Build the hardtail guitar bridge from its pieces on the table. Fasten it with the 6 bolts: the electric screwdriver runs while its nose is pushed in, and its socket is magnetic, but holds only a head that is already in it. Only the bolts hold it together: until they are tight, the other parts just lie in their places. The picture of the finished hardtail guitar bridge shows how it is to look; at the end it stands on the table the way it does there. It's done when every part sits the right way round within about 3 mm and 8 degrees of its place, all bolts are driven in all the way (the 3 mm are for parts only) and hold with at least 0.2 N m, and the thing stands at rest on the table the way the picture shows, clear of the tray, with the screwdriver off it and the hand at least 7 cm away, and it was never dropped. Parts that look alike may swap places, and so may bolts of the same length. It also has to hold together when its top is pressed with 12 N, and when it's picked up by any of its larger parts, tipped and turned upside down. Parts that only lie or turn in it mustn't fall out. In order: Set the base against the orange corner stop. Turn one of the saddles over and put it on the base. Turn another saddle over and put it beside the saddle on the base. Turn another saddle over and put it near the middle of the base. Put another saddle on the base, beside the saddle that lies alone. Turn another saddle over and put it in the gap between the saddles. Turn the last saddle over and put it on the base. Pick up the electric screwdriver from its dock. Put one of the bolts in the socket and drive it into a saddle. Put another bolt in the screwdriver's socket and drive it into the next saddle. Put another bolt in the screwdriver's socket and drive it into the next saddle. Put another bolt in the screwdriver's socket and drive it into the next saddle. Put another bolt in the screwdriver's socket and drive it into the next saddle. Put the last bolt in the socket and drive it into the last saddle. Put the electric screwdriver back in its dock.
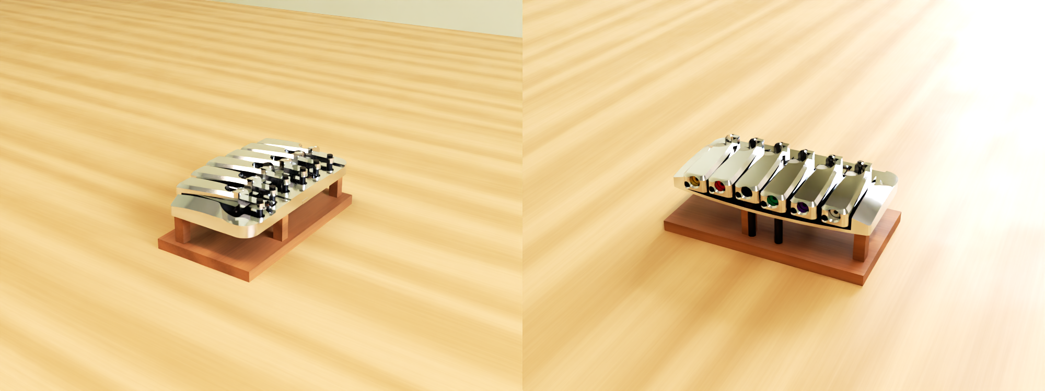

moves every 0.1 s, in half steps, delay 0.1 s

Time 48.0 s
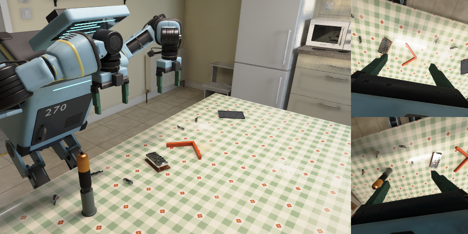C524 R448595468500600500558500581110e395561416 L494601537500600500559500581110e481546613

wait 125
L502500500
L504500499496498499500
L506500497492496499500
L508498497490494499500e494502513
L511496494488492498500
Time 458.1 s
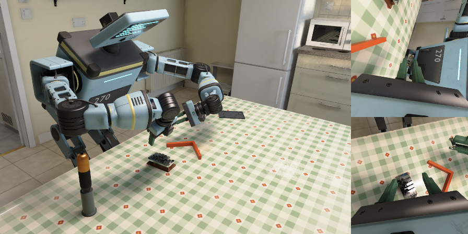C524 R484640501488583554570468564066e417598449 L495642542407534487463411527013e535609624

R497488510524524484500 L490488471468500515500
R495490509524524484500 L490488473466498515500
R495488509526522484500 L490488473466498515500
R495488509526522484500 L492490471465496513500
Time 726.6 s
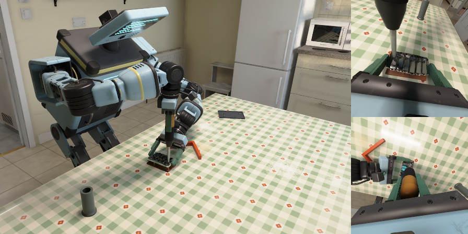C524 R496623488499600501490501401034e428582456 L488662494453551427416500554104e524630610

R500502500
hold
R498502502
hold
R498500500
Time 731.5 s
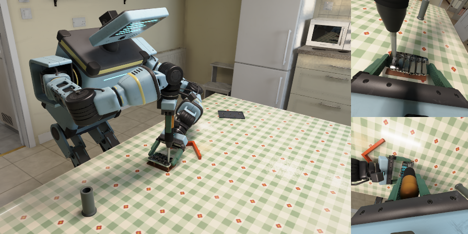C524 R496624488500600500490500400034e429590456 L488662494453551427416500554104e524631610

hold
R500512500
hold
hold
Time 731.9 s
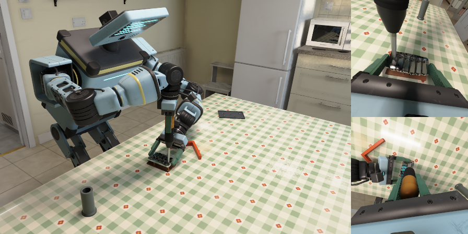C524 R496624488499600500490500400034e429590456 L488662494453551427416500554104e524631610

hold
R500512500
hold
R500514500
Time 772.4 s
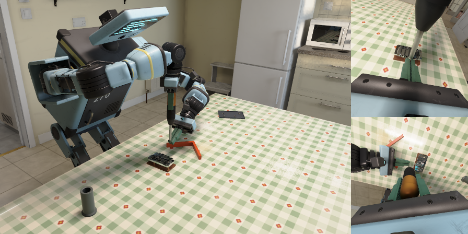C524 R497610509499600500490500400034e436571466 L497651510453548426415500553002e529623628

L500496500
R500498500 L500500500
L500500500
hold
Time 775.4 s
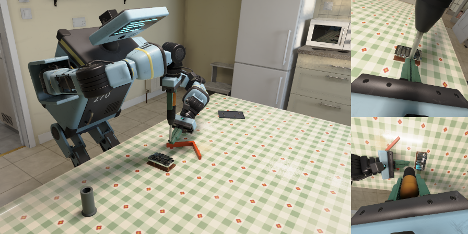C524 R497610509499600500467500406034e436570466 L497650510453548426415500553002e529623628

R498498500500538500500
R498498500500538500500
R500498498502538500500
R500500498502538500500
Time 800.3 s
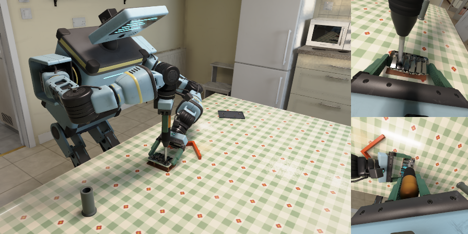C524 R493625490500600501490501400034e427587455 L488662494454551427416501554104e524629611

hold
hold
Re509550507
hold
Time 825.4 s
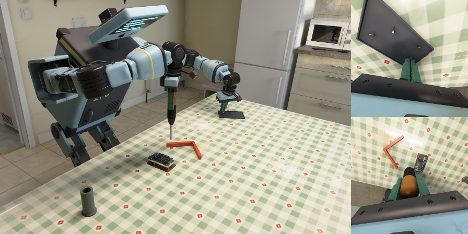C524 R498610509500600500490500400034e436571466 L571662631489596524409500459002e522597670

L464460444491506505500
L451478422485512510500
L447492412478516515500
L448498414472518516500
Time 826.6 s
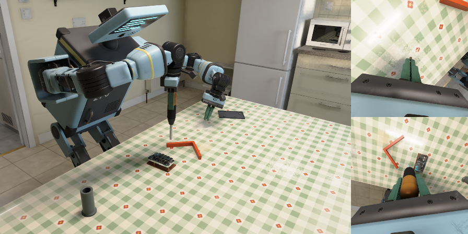C524 R498610509500600500490500400034e436571466 L538658577467591474406468508002e526602663

L450502416466516505500
L448500418466516503500e505518481
L448498420464516503500
L450496418464516501500
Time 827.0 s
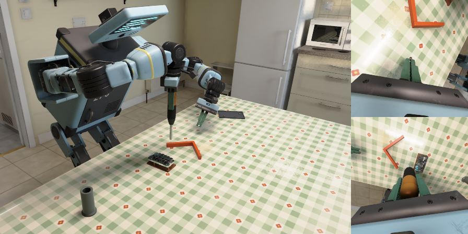C524 R498610509500600500490500401034e436571466 L529658561461583459408470526002e528606657

L452498418464514501500
L450500418464512499500
L450498418464512499500
L450496416465512497500e501532462
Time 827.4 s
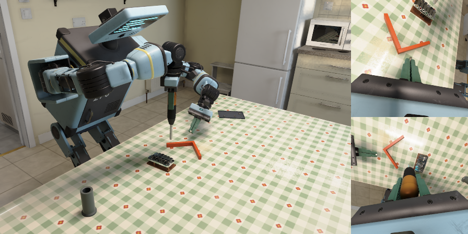C524 R498610509500600500490500400034e436571466 L518657543457570443412480542002e528614650

L450496416463510497500
L450496416463510495500
L448496416469508496500
L448494414473504496500
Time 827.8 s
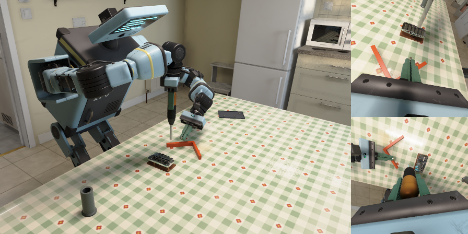C524 R498610509500600500490500400034e436571466 L507656524454555430415494552002e527623640

L451490426481502497500
L459486441e503504449
L472484459
L484488476500500500500
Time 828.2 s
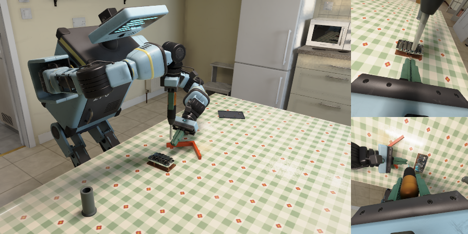C524 R498610509500600500490500400034e436571466 L499654511454549426415500553002e527625629

L495494491
hold
hold
hold
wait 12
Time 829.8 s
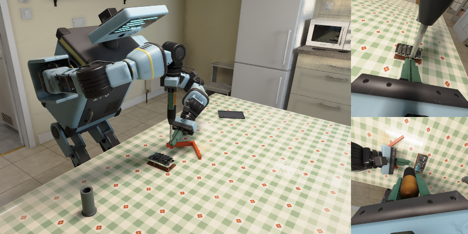C524 R498610509500600500490500400034e436571466 L498653510454549426415500553002e527625627

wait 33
L500496502
hold
L503492504
L501492504
hold
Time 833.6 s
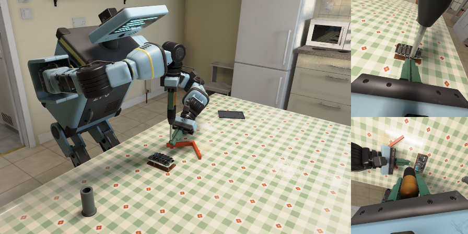C524 R498610509500600500490500400034e436571466 L498652510454549426415500553002e528624628

L498496500
hold
L500496500
L500496502
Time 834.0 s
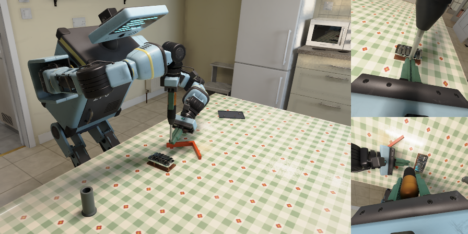C524 R498610509500600500490500400034e436571466 L498651510454549426415500553002e528624628

L500494502
hold
L500496500
L500498500
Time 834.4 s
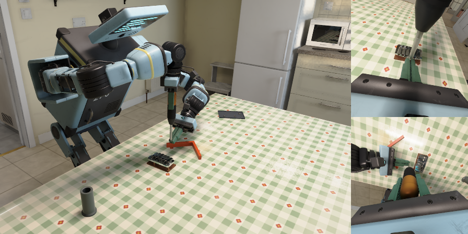C524 R498610509500600500490500400034e436571466 L498650511454550426415500553002e528624628

hold
L500500500
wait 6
R500498502
hold
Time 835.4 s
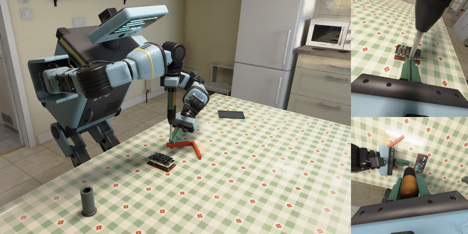C524 R498610510500600500490500400034e437571466 L498650511454549426415500553002e528624628

R502500502
hold
R502498500
R502498502
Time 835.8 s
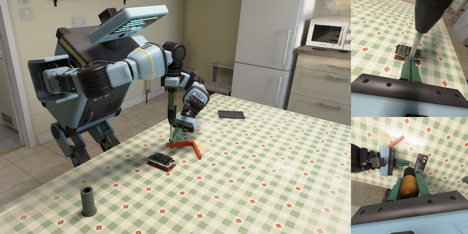C524 R498610510499600500490500401034e437571466 L498650511454549426415500553002e528624628

R500498502
R498498502
hold
R496498501
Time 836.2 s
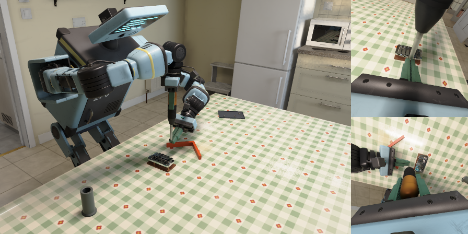C524 R498610510500600500490500401034e437571466 L498650511454549426415500553002e528624628

hold
R498500498
R500500498
R502500498
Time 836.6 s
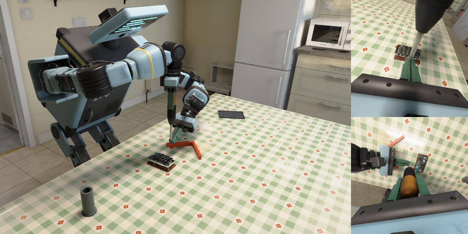C524 R498610510500600501490501401034e436571466 L498650511454549426415500553002e528624628

R502498500500512500500
R502500502500528500500
R500498502500538500500
R500498502500540500500
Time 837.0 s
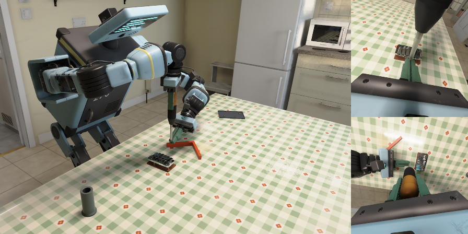C524 R498610510499600500473500404034e437571466 L498650511454549426415500553002e528624628

R498498502500538500500
R498498502500538500500
R498498500500538500500
R498500498500538500500
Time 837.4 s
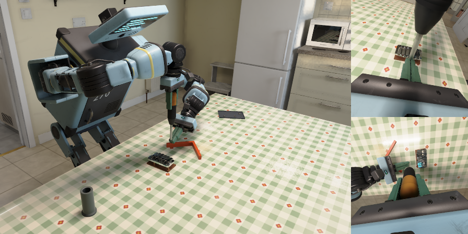C524 R498610510500600500446500416034e436570466 L498650511454549426415500553001e528624628

R500500498500538500500
R500500500500538500500
R502500500500538500500
R502498500500538500500
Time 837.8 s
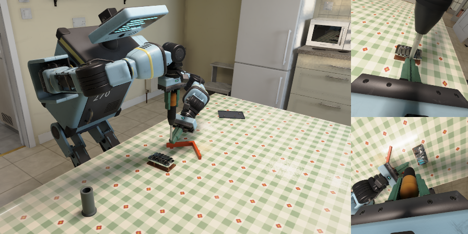C524 R498610510500600501425500434034e436569466 L498650511454550427415500553001e528624628

R500498500500538500500
R498498502500538500500
R500500502500538500500
R500500502500538500500
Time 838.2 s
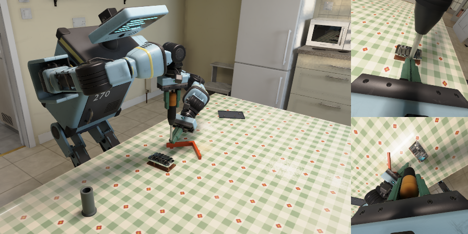C524 R498610510500600501407500462034e436568466 L498650511454550427415500553002e528624628

R500498500500526500500
hold
hold
hold
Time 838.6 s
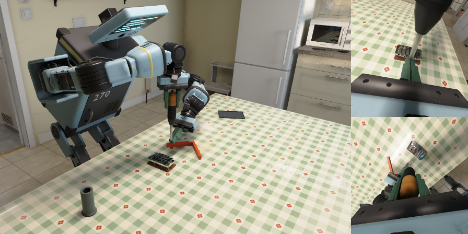C524 R498610510500600501405500469034e436568466 L498650511454549426415500553001e528624628

Re512546498
Le500502500
hold
hold
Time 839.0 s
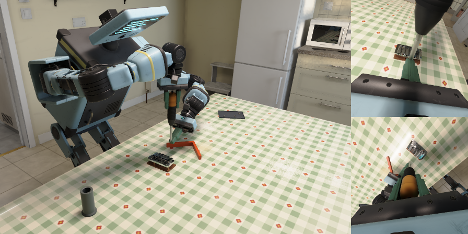C524 R498610510500600500405500469034e437572466 L498650511454550426415500553000e528623628

R498502502
R500494502
hold
Re498492500
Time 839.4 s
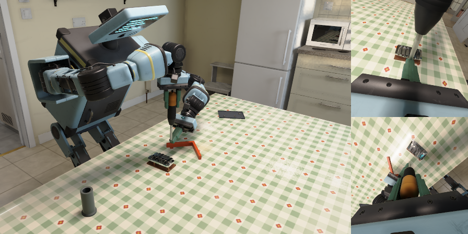C524 R498610510500600500405500469034e437573466 L498650511454549426415500553000e528624628

hold
R500496500502500500500
hold
hold
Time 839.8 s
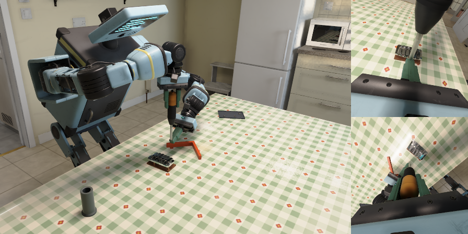C524 R498610510500600500405500469034e437572466 L498650511454549426415500553000e528624628

R500498502
hold
R500496502
hold
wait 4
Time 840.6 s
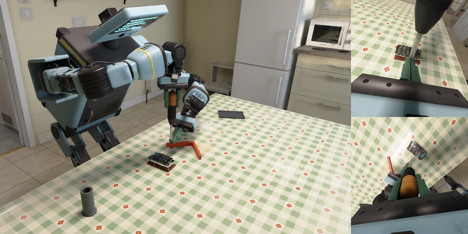C524 R498610510500600500405500469034e437572466 L498650511454549426415500553001e528624628

hold
hold
hold
hold
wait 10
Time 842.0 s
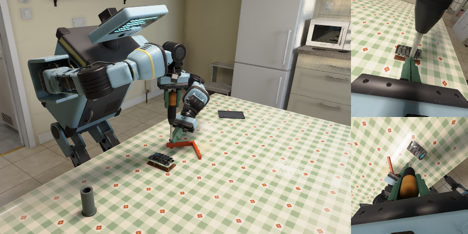C524 R498610510500600500405500469034e437572466 L498650511454549426415500553001e528624628

hold
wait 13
L500502500500500500540
L500502500500500500540
R498496500 L500502500500500500540
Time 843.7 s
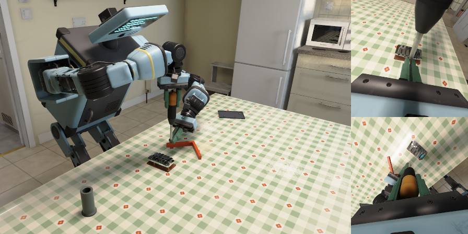C524 R498610510500600501405500469034e437572466 L498650511454549426415500553025e528624628

L498500498500500500540
L498500500500500500540
L500498500500500500540
L500498500500500500540
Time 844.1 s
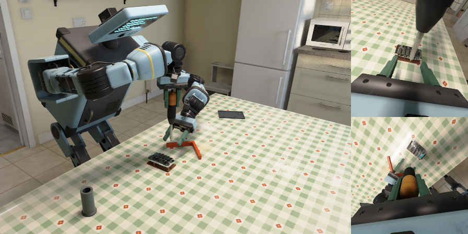C524 R498610510500600501405500469034e437572466 L498650511454549426415500553076e528624628

L500500500500500500535
hold
hold
hold
